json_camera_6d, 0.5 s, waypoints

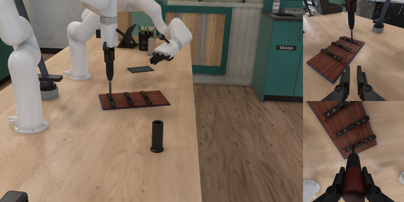R -191 -204 1527, -2 93 37, -23 35 -91, 34. L 19 -216 1765, -67 57 -48, -70 -27 66, 14. Camera 593, 2 -93 -37
{"right": {"position": [-0.191, -0.204, 1.527], "rotation": [0.973, 0.105, -0.205, -0.229, 0.354, -0.907], "gripper": 0.034}, "left": {"position": [0.019, -0.216, 1.765], "rotation": [-0.242, -0.780, -0.577, -0.704, -0.269, 0.657], "gripper": 0.014}}

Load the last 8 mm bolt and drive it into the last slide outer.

{"right": {"position": [-0.191, -0.199, 1.528], "rotation": [0.973, 0.105, -0.204, -0.228, 0.353, -0.907], "gripper": 0.000}, "left": {"position": [0.019, -0.217, 1.765], "rotation": [-0.241, -0.779, -0.578, -0.704, -0.270, 0.657], "gripper": 0.014}}
